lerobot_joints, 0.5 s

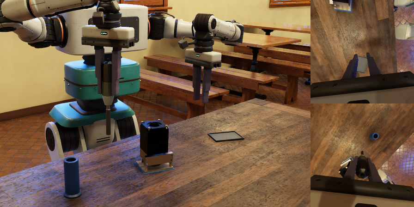R joints 109 38 -91 83 -76 103 -81, 505 -215 1036, -1 -1 -100, -78 -62 1, 30. L joints 84 49 -74 116 -88 102 -18, 401 199 928, 0 0 -100, -100 -9 0, 30. Torso joints 316. Base. Camera 1440 -697 1311, -79 54 -29, 56 83 2
{"right_j1.pos": 109.1, "right_j2.pos": 37.5, "right_j3.pos": -90.8, "right_j4.pos": 83.4, "right_j5.pos": -76.3, "right_j6.pos": 103.0, "right_j7.pos": -81.1, "right_grip.pos": 24, "left_j1.pos": 83.7, "left_j2.pos": 48.7, "left_j3.pos": -73.7, "left_j4.pos": 116.1, "left_j5.pos": -88.3, "left_j6.pos": 102.4, "left_j7.pos": -18.1, "left_grip.pos": 24, "t1.pos": 316.4, "forward.pos": 0.0, "left.pos": 0.0, "turn_left.pos": 0.0}

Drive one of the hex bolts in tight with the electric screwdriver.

{"right_j1.pos": 110.3, "right_j2.pos": 23.3, "right_j3.pos": -90.2, "right_j4.pos": 79.0, "right_j5.pos": -72.9, "right_j6.pos": 100.9, "right_j7.pos": -45.6, "right_grip.pos": 0, "left_j1.pos": 83.7, "left_j2.pos": 48.7, "left_j3.pos": -73.7, "left_j4.pos": 116.2, "left_j5.pos": -88.3, "left_j6.pos": 102.3, "left_j7.pos": -18.1, "left_grip.pos": 24, "t1.pos": 316.2, "forward.pos": 0.0, "left.pos": 0.0, "turn_left.pos": 0.0}
